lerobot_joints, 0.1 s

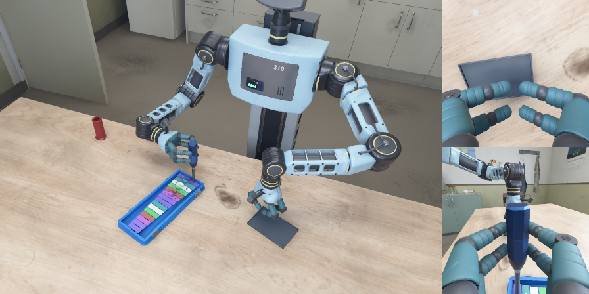R joints -14 23 12 110 111 -84 9, 379 -158 167, 17 98 -4, 99 -17 0, 20, tips 19 -16 128, 19 19 131, -19 20 130, -19 -17 129. L joints 67 43 -85 110 -109 86 -48, 420 133 66, 0 0 -100, -42 -91 0, 8, tips 19 12 109, 19 -12 109, -19 -12 109, -19 12 109. Torso joints 674. Base. Camera 1144 276 987, -68 -29 -67, -42 91 3
{"right_j1.pos": -14.0, "right_j2.pos": 22.6, "right_j3.pos": 12.3, "right_j4.pos": 110.3, "right_j5.pos": 111.4, "right_j6.pos": -83.5, "right_j7.pos": 9.5, "right_grip.pos": 18, "right_thumb_x.pos": 18.8, "right_thumb_y.pos": -16.5, "right_thumb_z.pos": 128.3, "right_index_x.pos": 18.6, "right_index_y.pos": 19.5, "right_index_z.pos": 130.6, "right_middle_x.pos": -18.6, "right_middle_y.pos": 20.2, "right_middle_z.pos": 130.4, "right_ring_x.pos": -18.6, "right_ring_y.pos": -16.5, "right_ring_z.pos": 128.9, "left_j1.pos": 67.5, "left_j2.pos": 42.6, "left_j3.pos": -85.1, "left_j4.pos": 109.6, "left_j5.pos": -109.3, "left_j6.pos": 85.9, "left_j7.pos": -47.9, "left_grip.pos": 8, "left_thumb_x.pos": 18.6, "left_thumb_y.pos": 12.2, "left_thumb_z.pos": 109.0, "left_index_x.pos": 18.6, "left_index_y.pos": -12.5, "left_index_z.pos": 109.0, "left_middle_x.pos": -18.6, "left_middle_y.pos": -12.4, "left_middle_z.pos": 109.2, "left_ring_x.pos": -18.6, "left_ring_y.pos": 12.2, "left_ring_z.pos": 108.9, "t1.pos": 673.5, "forward.pos": 0.0, "left.pos": 0.0, "turn_left.pos": 0.0}

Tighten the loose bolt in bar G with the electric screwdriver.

{"right_j1.pos": -14.1, "right_j2.pos": 22.4, "right_j3.pos": 12.1, "right_j4.pos": 109.9, "right_j5.pos": 111.3, "right_j6.pos": -83.6, "right_j7.pos": 8.9, "right_grip.pos": 4, "right_thumb_x.pos": 18.7, "right_thumb_y.pos": 4.9, "right_thumb_z.pos": 118.4, "right_index_x.pos": 18.6, "right_index_y.pos": -18.2, "right_index_z.pos": 107.8, "right_middle_x.pos": -18.6, "right_middle_y.pos": -17.3, "right_middle_z.pos": 108.1, "right_ring_x.pos": -18.6, "right_ring_y.pos": 17.3, "right_ring_z.pos": 108.5, "left_j1.pos": 67.5, "left_j2.pos": 42.6, "left_j3.pos": -85.1, "left_j4.pos": 109.6, "left_j5.pos": -109.3, "left_j6.pos": 85.9, "left_j7.pos": -47.8, "left_grip.pos": 8, "left_thumb_x.pos": 18.6, "left_thumb_y.pos": 12.3, "left_thumb_z.pos": 109.1, "left_index_x.pos": 18.6, "left_index_y.pos": -11.9, "left_index_z.pos": 109.1, "left_middle_x.pos": -18.6, "left_middle_y.pos": -12.8, "left_middle_z.pos": 109.4, "left_ring_x.pos": -18.6, "left_ring_y.pos": 12.8, "left_ring_z.pos": 109.1, "t1.pos": 673.6, "forward.pos": 0.0, "left.pos": 0.0, "turn_left.pos": 0.0}
